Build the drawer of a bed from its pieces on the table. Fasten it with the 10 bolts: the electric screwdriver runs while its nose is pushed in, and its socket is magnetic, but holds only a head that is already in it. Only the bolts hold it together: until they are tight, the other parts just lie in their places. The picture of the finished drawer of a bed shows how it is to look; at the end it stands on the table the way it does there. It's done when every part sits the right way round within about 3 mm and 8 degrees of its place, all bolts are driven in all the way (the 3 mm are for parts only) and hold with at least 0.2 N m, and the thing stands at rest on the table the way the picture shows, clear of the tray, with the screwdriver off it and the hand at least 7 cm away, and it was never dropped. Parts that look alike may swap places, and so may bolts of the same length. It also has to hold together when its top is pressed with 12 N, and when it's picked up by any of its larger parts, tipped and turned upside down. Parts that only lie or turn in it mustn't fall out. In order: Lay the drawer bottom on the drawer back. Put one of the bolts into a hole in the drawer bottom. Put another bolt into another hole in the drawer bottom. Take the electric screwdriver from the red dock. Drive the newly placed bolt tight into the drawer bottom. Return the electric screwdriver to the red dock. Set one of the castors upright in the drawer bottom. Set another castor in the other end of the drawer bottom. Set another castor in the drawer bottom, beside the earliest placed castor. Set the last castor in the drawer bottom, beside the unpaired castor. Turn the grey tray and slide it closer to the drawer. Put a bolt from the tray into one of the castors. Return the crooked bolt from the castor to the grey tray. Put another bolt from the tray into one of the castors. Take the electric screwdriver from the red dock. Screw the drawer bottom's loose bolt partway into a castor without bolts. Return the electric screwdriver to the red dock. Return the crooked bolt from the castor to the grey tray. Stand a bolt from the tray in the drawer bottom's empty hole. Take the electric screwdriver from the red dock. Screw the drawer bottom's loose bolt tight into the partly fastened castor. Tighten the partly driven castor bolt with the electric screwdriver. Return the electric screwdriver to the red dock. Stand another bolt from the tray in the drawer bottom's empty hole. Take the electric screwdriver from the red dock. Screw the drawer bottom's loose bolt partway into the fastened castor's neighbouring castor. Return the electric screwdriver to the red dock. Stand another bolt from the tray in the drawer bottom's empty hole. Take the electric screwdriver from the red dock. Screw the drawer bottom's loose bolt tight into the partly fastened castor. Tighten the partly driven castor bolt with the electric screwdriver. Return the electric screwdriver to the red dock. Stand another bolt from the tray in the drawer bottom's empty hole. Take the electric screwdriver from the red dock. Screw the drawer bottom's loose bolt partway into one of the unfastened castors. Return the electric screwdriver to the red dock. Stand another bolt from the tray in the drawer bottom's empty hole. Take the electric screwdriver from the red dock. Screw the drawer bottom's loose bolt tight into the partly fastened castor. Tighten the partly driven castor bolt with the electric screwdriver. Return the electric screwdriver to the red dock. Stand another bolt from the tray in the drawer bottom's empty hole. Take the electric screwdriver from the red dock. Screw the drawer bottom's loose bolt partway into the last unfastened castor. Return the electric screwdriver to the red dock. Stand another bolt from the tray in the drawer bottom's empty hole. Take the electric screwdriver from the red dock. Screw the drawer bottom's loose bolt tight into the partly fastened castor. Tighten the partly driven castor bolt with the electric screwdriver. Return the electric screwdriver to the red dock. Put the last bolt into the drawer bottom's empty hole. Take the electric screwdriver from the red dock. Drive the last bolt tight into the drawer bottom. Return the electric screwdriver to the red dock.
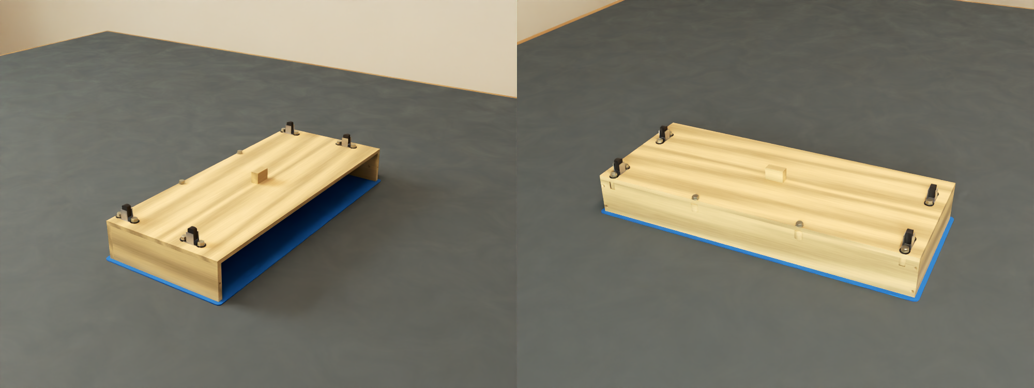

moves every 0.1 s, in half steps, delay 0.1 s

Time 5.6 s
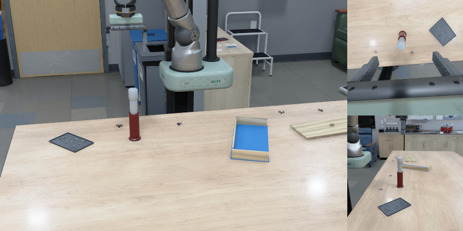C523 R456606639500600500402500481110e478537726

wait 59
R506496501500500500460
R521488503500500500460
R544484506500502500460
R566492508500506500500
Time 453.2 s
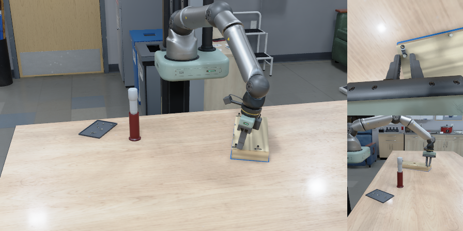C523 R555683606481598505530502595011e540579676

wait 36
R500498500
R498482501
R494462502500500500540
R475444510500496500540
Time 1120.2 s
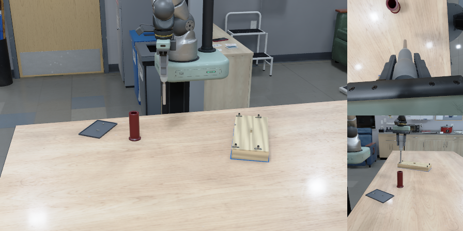C523 R483628650499600502509498600035e473524727

R416494486498532501500e474510503
R419496487498526501500
R429500486498518501500
R447506489498510501500
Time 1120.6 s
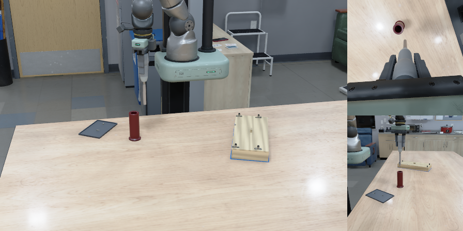C523 R465627647499600501531499595035e467526726

R468516493
R483516496
hold
hold
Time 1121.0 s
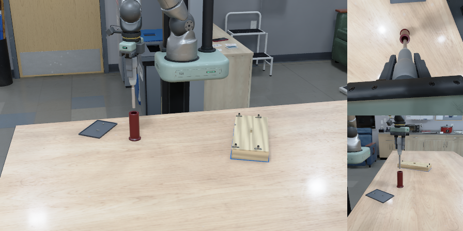C523 R459630646499600501534500594035e465528725

hold
R500498500
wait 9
R500510500
R500528500
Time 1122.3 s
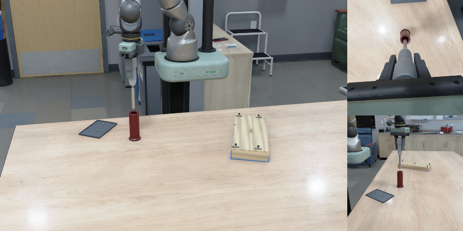C523 R459631646499600500534500594035e465528724

R499546498e482518484
R500558500
R500562500
R502558499
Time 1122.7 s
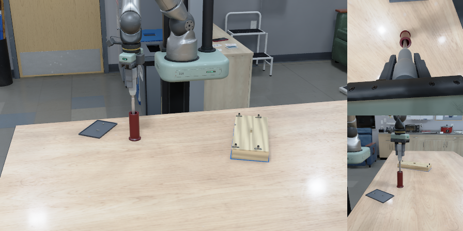C523 R459643645499600501534500594035e461533720

R502550499
R501546502
R501542502e486522486
R500536500
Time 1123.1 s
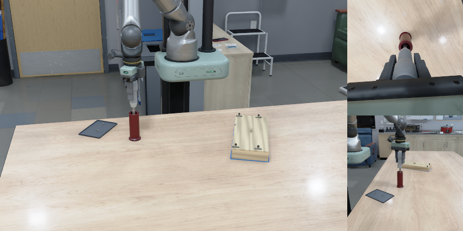C523 R459654645499600501533500594035e459538715

R498528501
R501522502
R498516501
R500510500
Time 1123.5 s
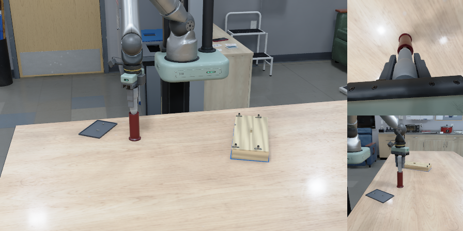C523 R459660645499600501533500594035e458541713

R500506500
R500502500
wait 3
R499502498500502500525
hold
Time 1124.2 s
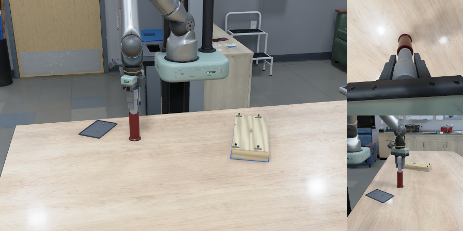C523 R459661646499600501534500594035e458541712

hold
hold
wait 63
R500494500
R501476502
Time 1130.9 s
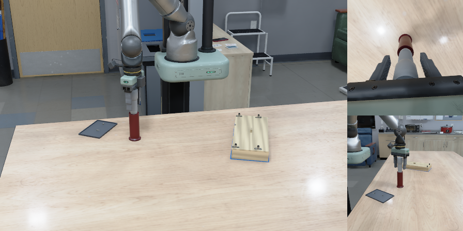C523 R459661645499600501534500594060e458541712

R500454500
R500430500
R500412500499498498500e513464541
R498402501499496496500
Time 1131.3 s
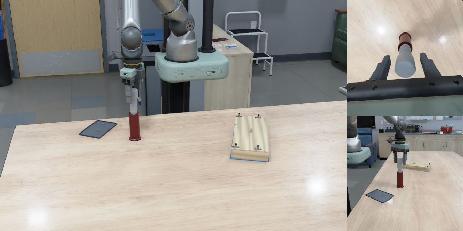C523 R459649645499600500534500594060e461534719

R498400501498494491500
R499406506494488484500e496476552
R496416517494482477476
R491430533494480471500
